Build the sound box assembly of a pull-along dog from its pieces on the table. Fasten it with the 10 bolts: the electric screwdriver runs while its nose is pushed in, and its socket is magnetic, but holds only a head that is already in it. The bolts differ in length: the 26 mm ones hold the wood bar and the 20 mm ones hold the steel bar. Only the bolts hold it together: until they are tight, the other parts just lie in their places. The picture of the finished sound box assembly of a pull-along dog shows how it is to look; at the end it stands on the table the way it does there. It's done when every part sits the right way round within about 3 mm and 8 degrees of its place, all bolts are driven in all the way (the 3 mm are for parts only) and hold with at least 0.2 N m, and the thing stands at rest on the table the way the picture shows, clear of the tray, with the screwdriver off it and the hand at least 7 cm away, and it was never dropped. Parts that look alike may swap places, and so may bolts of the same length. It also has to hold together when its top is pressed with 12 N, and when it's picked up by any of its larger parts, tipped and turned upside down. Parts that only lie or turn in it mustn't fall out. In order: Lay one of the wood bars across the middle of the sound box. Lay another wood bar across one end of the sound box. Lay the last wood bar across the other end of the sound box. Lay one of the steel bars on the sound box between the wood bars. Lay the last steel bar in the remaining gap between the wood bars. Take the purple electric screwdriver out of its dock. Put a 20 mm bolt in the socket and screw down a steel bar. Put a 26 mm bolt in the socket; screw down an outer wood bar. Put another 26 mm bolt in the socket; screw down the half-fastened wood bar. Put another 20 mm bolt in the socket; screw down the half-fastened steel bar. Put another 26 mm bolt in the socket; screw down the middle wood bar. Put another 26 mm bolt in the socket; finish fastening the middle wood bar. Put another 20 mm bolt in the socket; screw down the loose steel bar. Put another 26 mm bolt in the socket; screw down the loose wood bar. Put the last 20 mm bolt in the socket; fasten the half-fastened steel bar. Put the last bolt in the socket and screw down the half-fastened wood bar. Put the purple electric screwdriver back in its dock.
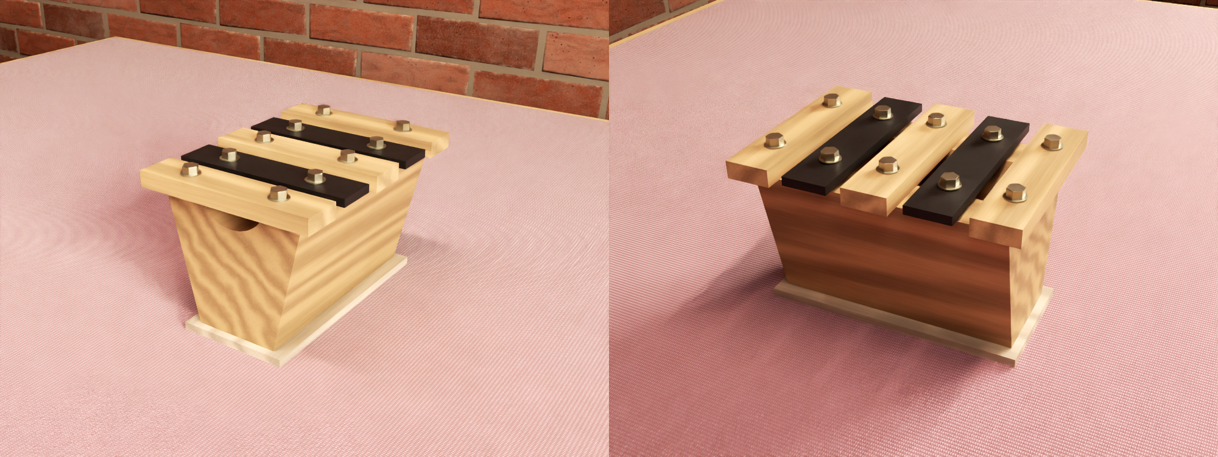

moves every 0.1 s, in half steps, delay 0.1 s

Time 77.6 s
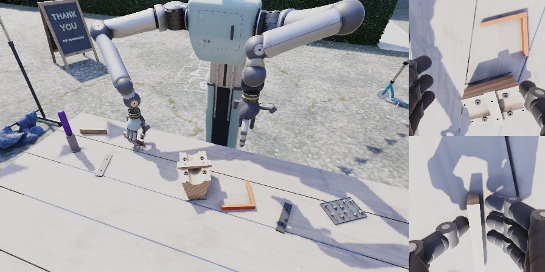C538 R422695490500600500446500416024t500479642i523521645m500521645r477521645e386577536 L542636430500600500475500403100t500559645i523442647m500442647r477442647e608537449

Rm500504501
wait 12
Rt500503500i500498500m500497500r500498500
Rt500505500i500496500m500495500r500495500
Rt500505500i500496500
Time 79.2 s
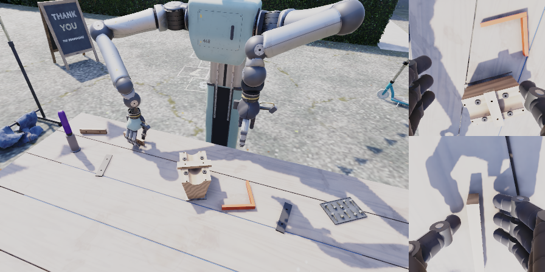C538 R422695490500600500446500416036t500473645i523526646m500526646r477526646e386577536 L542636430500600500475500403100t500559645i523442647m500442647r477442647e608537449

Rt500505500i500496500m500495500r500496500
Rt500505500i500496500m500495500r500496500
Rt500505500i500496500m500495500r500496500
Rt500505500i500496500m500495500r500496500
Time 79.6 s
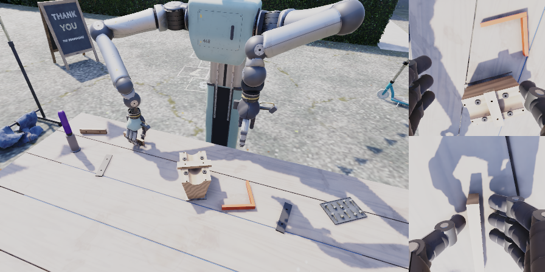C538 R422695490500600500446500416024t500479645i523521646m500520646r477520646e386577536 L542636430500600500475500403100t500559645i523442647m500442647r477442647e608537449

Rt500505500i500496500m500495500r500496500
Rt500505500i500496500m500495500r500496500
Rt500505500i500496500m500495500r500496500
Rt500505500i500496500m500495500r500496500
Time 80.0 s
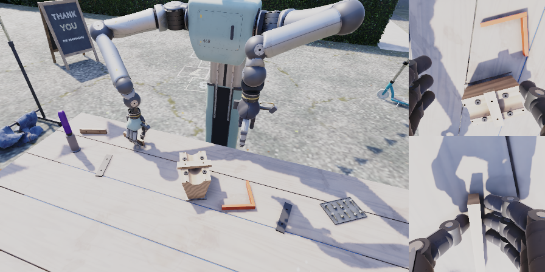C538 R422695490500600500446500416013t500484645i523517646m500514647r477516646e386577536 L542636430500600500475500403100t500559645i523442647m500442647r477442647e608537449

Rt500505500i500496500m500495500r500495500
Rt500500499i500496500m500500499
Rt500499499i500496500m500500499r500501500
Ri500495500r500501499
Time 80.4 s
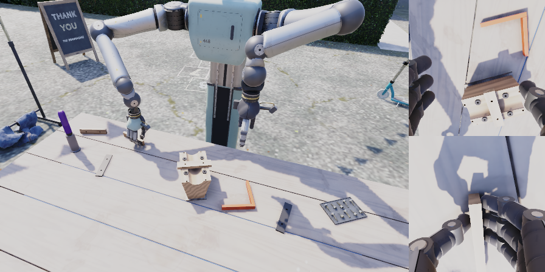C538 R422695490500600500446500416010t500485645i523513646m500513647r477512647e386577536 L542636430500600500475500403100t500559645i523442647m500442647r477442647e608537449

Rt500511496i500497498m500495498r500495498
Rt500523489i500492496m500488496r500488496
Rt500532481i500487493m500483493r500482493
Ri500485493m500483493
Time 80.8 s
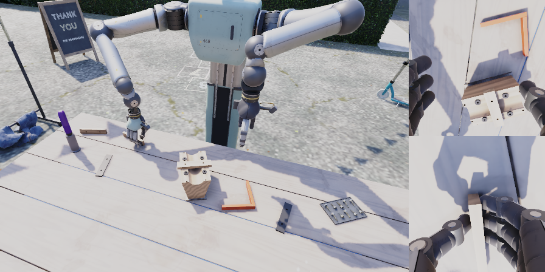C538 R422695490500600500446500416007t500487644i523511646m500511646r477512646e386577536 L542636430500600500475500403100t500559645i523442647m500442647r477442647e608537449

Ri500484493r500482492
Rt500529483m500482492
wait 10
Rt500528484
hold
hold
hold
hold
hold
R502496502 L494496504500506502500t500495500i500503500m500503500r500503500
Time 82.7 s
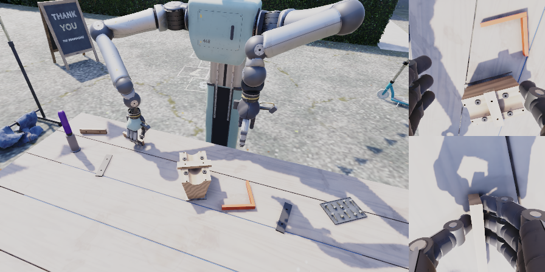C538 R422695490500600500446500416006t500488644i523511646m500511646r477512646e386577536 L542636430500600500475500403100t500559645i523442647m500442647r477442647e608537449

R502492502 L478490509502518508500t500491500i500507500m500507500r500507500
R500482502 L457482514503536518500t500489500i500510500m500510500r500510500
R500472502 L437472513503552526500t500491500i500511500m500511500r500511500
R504462500500496498500r500482491e496478504 L423466515501562530500i500511500m500511500r500511500
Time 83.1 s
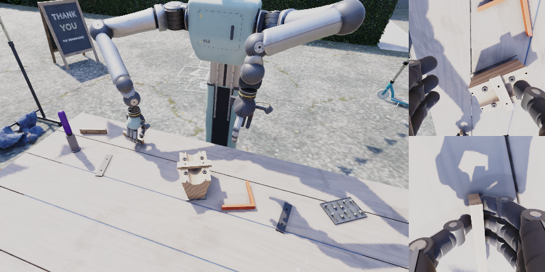C538 R421693490500600500446500416006t500488644i523511646m500511646r477512646e386576537 L535633432491600502457498410084t500551645i523450647m500450647r477450647e609537449

R508452498498492496500 L415464514496568534500t500496500i500511500m500511500r500511500
R516444493496482494500 L411466516492570538500t500495500i500505500m500505500r500505500
R531438485494470490500 L413470516490568540500t500493500i500505500m500505500r500505500
R541432478491460486500r500482492 L407468516486568543500t500492500e490510496
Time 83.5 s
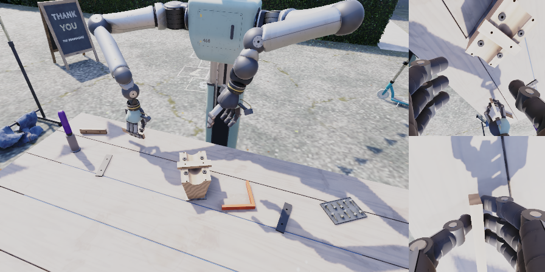C538 R424682489504600498455500411006t500488644i523511646m500511646r477511646e384571539 L515626435469595509421480442068t500546645i523460647m500460647r477460647e608537449

R549432476489452481500e496472508 L405466518482564543500t500495499i500506499m500506499r500506499
R553432474487446479500m500482491 L407462522478562543500t500483497i500512498m500512498r500512498
R553436474483446481500 L413464520474558545500t500474494i500515498m500515498r500515498
R553440476481448481500 L423472517474550541500t500501501i500497501m500497501r500497501
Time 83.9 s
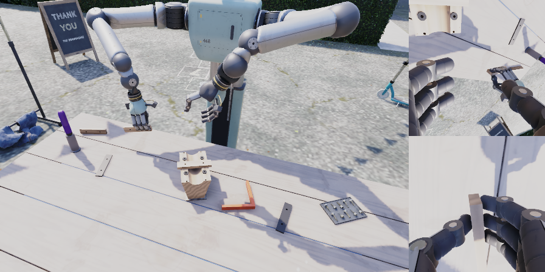C538 R435668483519598493490494401006t500488644i523511646m500511646r477511646e383565542 L494618439447583517415448489048t500534644i523469645m500469645r477469645e604539447

R555436476479446483500t500528485 L433478513476542537500t500509502
R555434474475446483500 L452484510483530527500
R551436476473450483500e500482504 L474488507489516516500
R551436474473450485500t500528484 L490492506496508510500t500503500e496504498
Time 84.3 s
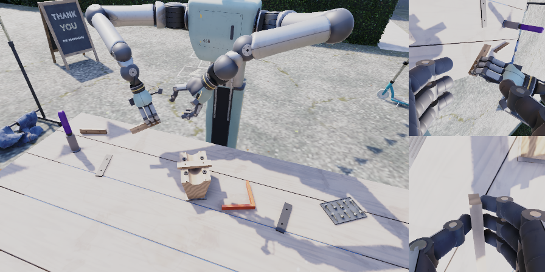C538 R447654477536593487528476407006t500488644i523511646m500511646r477511646e383562544 L480614441435572522431431521055t500536645i523464647m500464647r477464647e601543445

R551436472471450485500e502486496
R551438472467452485500 L504500500e500510502
R551432468463452486500
R551436472462456488500
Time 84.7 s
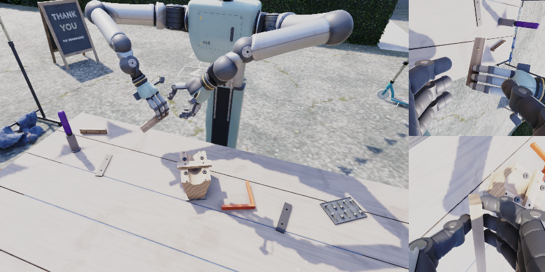C538 R458640470551584482555452432006t500488644i523511646m500511646r477511646e383559545 L479613441433570523433429523057t500538645i523464647m500464647r477464647e601544445

R553440476464458488500
R549440478464462488500
R541450482468468491500
R529468489478480493500
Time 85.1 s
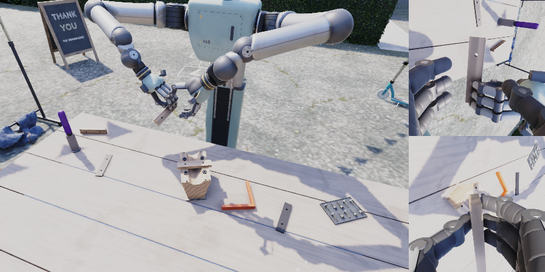C538 R469627465564574478566433466006t500488644i523511646m500511646r477511646e383557544 L479613441433570523433429523057t500538645i523464647m500464647r477464647e601543445

R516480493488488495500
R508490496494494498500
hold
hold
